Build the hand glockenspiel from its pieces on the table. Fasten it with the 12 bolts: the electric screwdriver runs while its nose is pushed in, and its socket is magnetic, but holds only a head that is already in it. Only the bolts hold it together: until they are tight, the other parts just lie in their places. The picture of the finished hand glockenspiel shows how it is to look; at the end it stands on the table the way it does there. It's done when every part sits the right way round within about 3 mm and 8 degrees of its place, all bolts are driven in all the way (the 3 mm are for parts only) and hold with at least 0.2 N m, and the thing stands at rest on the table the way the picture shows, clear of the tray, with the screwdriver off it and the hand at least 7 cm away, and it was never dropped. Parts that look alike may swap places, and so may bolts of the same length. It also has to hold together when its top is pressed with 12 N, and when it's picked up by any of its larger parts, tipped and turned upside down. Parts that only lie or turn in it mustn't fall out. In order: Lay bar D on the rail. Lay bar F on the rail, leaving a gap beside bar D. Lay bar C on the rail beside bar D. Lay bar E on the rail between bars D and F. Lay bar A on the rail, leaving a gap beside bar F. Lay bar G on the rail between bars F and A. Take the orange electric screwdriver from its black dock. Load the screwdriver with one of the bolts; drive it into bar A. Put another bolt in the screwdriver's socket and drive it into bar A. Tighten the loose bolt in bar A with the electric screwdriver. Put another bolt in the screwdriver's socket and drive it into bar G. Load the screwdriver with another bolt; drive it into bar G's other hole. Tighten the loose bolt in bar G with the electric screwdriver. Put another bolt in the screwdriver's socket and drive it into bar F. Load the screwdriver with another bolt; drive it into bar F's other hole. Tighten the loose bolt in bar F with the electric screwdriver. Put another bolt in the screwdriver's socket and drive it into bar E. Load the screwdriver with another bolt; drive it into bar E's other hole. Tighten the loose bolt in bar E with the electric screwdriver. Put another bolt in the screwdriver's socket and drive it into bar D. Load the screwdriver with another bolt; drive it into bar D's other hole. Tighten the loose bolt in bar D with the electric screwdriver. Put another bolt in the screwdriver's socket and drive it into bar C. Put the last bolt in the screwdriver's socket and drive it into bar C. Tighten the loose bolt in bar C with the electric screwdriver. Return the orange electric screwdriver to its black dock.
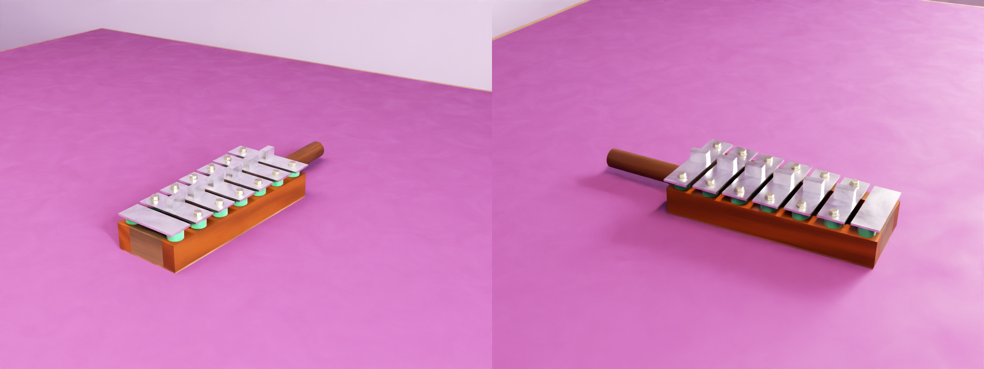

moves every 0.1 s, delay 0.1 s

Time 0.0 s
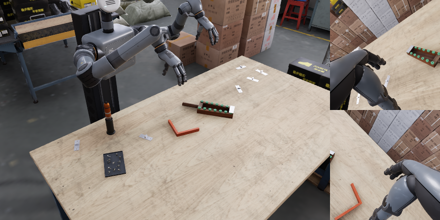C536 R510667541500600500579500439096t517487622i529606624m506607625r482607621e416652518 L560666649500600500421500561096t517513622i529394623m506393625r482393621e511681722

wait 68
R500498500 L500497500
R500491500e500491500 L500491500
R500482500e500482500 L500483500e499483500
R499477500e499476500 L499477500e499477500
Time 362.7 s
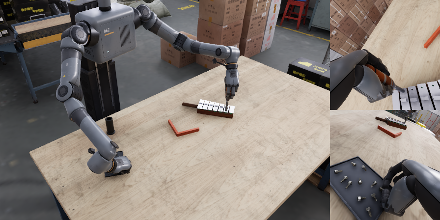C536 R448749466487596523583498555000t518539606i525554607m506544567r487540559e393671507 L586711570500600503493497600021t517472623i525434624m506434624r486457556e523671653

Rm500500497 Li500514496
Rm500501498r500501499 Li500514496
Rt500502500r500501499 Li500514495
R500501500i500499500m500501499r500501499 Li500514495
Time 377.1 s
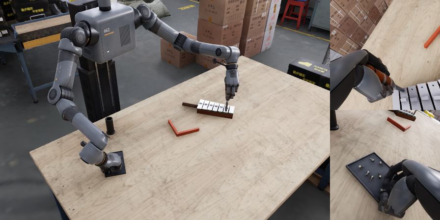C536 R436749468479597512583512555004t517532608i525560609m506544575r487540566e379679516 L586711569500600503493497600021t517472623i525434624m506433623r486457556e523671653

Li500513496
R499502500 Li500513496
Li500513496
Li500513496
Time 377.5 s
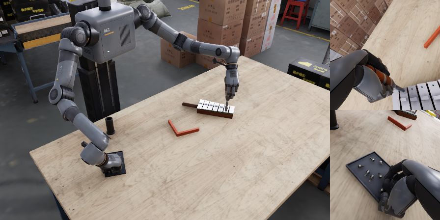C536 R436749468479597512583512555004t517532608i525559608m506544575r487540566e380679516 L586711570500600503493497600021t517472623i525434624m506433624r486457556e523671653

R499501500 Li500513496
Rt500503499i500499500 Li500513496
Rt500502499m500500499 Li500513496
Rt501504498i500496499m500500497r500500497 Li500513496
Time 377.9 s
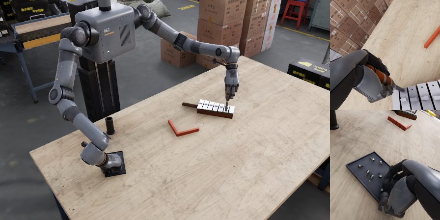C536 R436749468479597512583512555002t517533607i525559608m506544575r487540566e380679516 L586711569500600503493497600021t517472623i525434624m506433624r486457556e523671653

Ri500496498 Li500513496
Rt500502499i500497499m500500497r500500497 Li500513496
Rt500502499i500498499m500500497r500500497 Li500513496
Rt500502500i500498500m500500497r500500497 Li500513496
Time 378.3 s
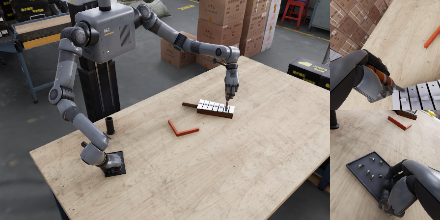C536 R436750468479597512583512555000t518536606i525555607m506544571r487541563e380679516 L586711569500600503493497600021t517472623i525434624m506433624r486457556e523671653

Rt500502500m500500497r500500497 Li500513496
R500501500t500502500i500498500m500500497r500500497 Li500513496
Rt500503500i500498500m500500497 Li500513496
Rm500500497r500501498 Li500513496
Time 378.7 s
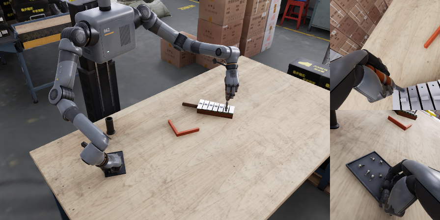C536 R436750468479597512583512555000t518538606i525553607m506544567r487541559e380679516 L586711569500600503493497600021t517472623i525434624m506433624r486457556e523671653

Ri500498499m500500497r500501498 Li500513496
R499501500t500503499i500497499 Li500513496
Rm500501498r500501499 Li500513496
Li500513496
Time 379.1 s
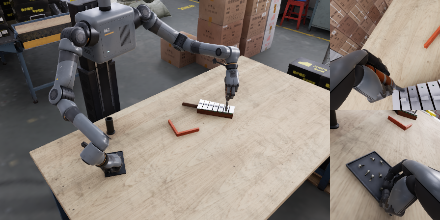C536 R436750468479597511583512555000t517538607i525553608m506544564r487542557e380679516 L586711570500600503493497600021t517472623i525434624m506433624r486457556e523671653

Rr500501499 Li500513496
Li500513496
Li500513496
Li500513496
Li500513496
Li500513496
Li500513496
Rt501503499 Li500513496
Li500513496
Li500513496
Li500513496
Li500513497
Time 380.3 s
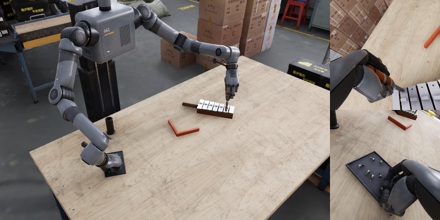C536 R436750468479597511583512555000t517539607i525553608m506545563r486543556e380679516 L586711570500600503493497600021t517472623i525434624m506433624r486457556e523671653

Li500513497
Li500513496
Li500513496
Li500513496
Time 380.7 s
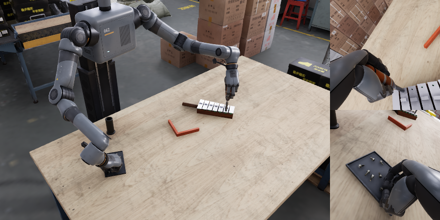C536 R436750468479597511583512555000t517539607i525553608m506545563r486543556e380679516 L586711569500600503493497600021t517472623i525434624m506433624r486457556e523671653

Li500513496
Li500513496
Li500513496
Li500513496
Li500513496
Li500513496
Li500513496
Li500513496
Li500513496
Li500513496m499516493
Li500513496m499516493
Li500513496m499516493
Li500513496m499516493
Li500513496m499516493
Li500513496m499516493
Li500513496m499516493
Li500513496m499516493
Li500513496m499516493
Li500513496m499516493
Li500513496m499516493
Li500513496m499516493
Li500513496m499516493
Li500513496m499516493
Li500513496m499516493
Li500513496m499516493
R499500500 L500501500i500513496m499516493
L496501501499500496500i500513496m499516493
R500499500 L490502503498500491500i500513496m499516493
L485503506496499487500i500513496
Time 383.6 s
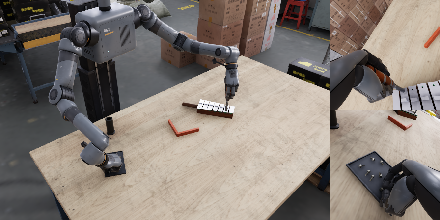C536 R435750468479597512583512555000t517539607i525553608m506545563r486543556e380679516 L585711570504600502493498600021t517472623i525434624m506434624r486457556e521673657

R500499500i499496498 L483504507495500486500i500513496m499516493
R500497500 L483505506495500485500i500513496m499516493
R500494500t501504498 L482505505495500485500i500513496m499516493
R501489501500501501500 L481506505496500486500i500512496m499516493
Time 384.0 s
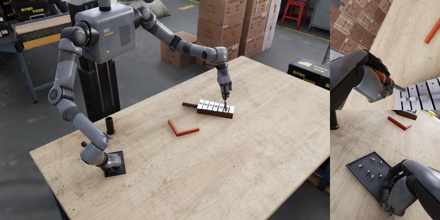C536 R436749468478597512583512555000t517538607i524553608m506545563r486543556e379679516 L579712572526596495493507599021t516472623i525435624m506433624r486457556e512680669

R502483502501502502500e498501501 L482507505496500486500i500512496m499516493
R509479505503505504500 L485506504496501488500i500512496m499516493
R519478510506510509500 L489504503497501491500i500512496m499516493
R527476514510516513500 L495500502499500495500i500513496m499516493
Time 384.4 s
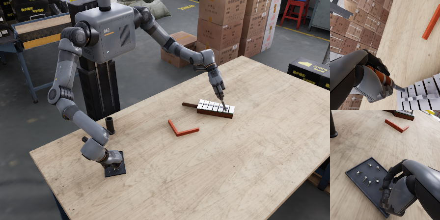C536 R438741469474595516585514550000t517538607i524553608m506545563r486543556e380679515 L573714574544589489496514599021t516472623i525434624m506433624r486457556e503684675

R533475517512520515500 L498497501t504470488i500513496m499516493
R535475518514521515500 L501494499500500501500i500513496m499516493
R535474518517522513500 L504490498501500504500i500513496m499516493
R534476518518522511500 L503486499501500504500i500513496m499516493
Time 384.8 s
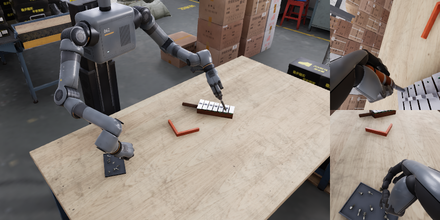C536 R452730478463583543592527528000t517538607i524553608m506545563r486543556e391679514 L573712574545589489496515599021t517472623i525434624m506433624r486457556e504684675

R534481518519522510500 L500484499501500502500i500513496m499516493
R533487519520522508500 L492483494501500502500i500513496m499516493
R532491520521522507500 L483482487501499503500i500513496m499516493
R531497520521521506500 L475481480501499505500i500513496m499516493
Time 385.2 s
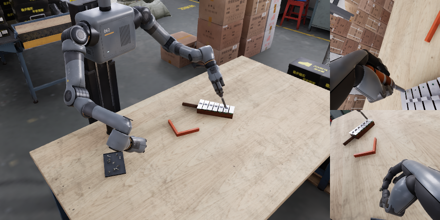C536 R468721487473560575593535505000t517538607i524553608m506545563r486543556e400679515 L571706572541591490495513599021t517472623i525434624m506433624r486457556e507683673

R531502519521521505500 L469479475502499506500i500513496m499516493
R530508520521522504500 L466478472502499506500i500513496m499516493
R530513521521522503500 L465478471502499506500i500513496m499516493
R530515522521522501500 L465479471502499506500i500513496m499516493
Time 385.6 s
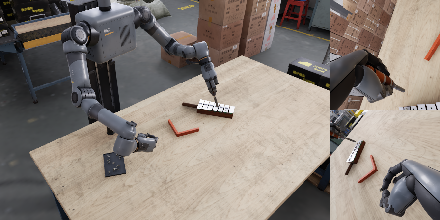C536 R482722497497531595589544488000t517538607i524553608m506545563r486543556e405684522 L557697560533594493492510599021t517472623i525434624m506433624r486457556e510683663

R530516522521522498500 L464480471502499507500i500512496m499516493
R528514521518520496500 L463482471502499507500i500512496m499516493
R524512521515518496500 L463484470502499507500i500513496m499516493
R519507521511513496500e493513521 L463487470501499507500i500513496m499516493
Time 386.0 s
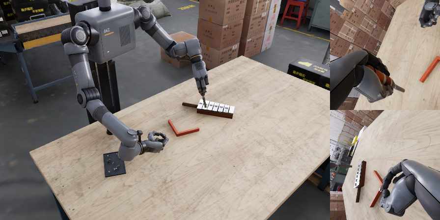C536 R496728506527501596585547475000t518539607i524553608m506545563r486543556e406692534 L541689548523597497490505599021t517472623i525434624m506433624r486457556e512683649

R515501521507508497500e488509514 L462489471501499507500i500513496m499516493
R511498519503504499500e488506509 L461491471502499507500i500513496m499516493
R508496516501502500500 L461492470502499507500i500512496m499516493
R505497510t502503499 L462494470501499507500i500512496m499516493
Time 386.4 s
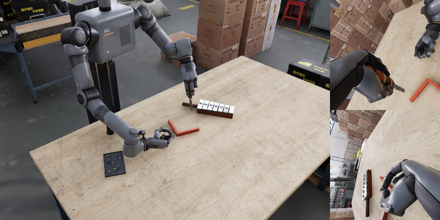C536 R503728515537491592583547471000t518539607i524553608m506545563r486543556e402695538 L524685535512599500487501599021t517472623i525434624m506433624r486457556e511682634

R502499505 L463496470501499507500i500513497m499516493
L467498473502499506500i500513497m499516493
Rt501503499 L473500478501499505500i500513496m499516493
L481505485500500504500i500513496m499516493e496497489
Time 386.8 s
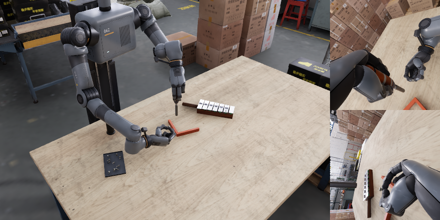C536 R504727517538491592583547470000t518539607i524553608m506545563r486543556e402695539 L509684522503600503486497599021t517472623i525434624m506433624r486457556e506680621

L491509493i500513496m499516493
L498508499t504470488i500512496m499516493
L500504501i500512496m499516493
Li500512496m499516493
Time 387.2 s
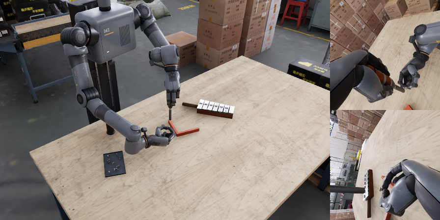C536 R504727517538491592583547470000t518539607i524553608m506545563r486543556e402695539 L505688519500600503486497599021t517472623i525434624m506433624r486457556e506680621

Li500513496m499516493
Li500513496m499516493
Li500513496m499516493
Li500513496m499516493
Li500513496m499516493
Li500513496m499516493e507495502
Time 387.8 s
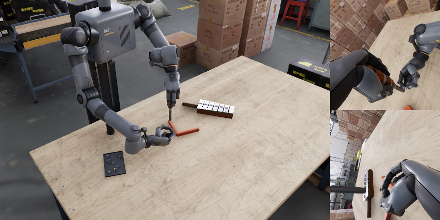C536 R504727517538491592583547470000t518539607i524553608m506545563r486543556e402695539 L505688519500600503486497599021t517472623i525434624m506433624r486457556e506680621

Li500513496m499516493e519487506
Li500513496m499516493e527479508
Li500513496m499516493e529475508
Li500513496m499516493e528473507
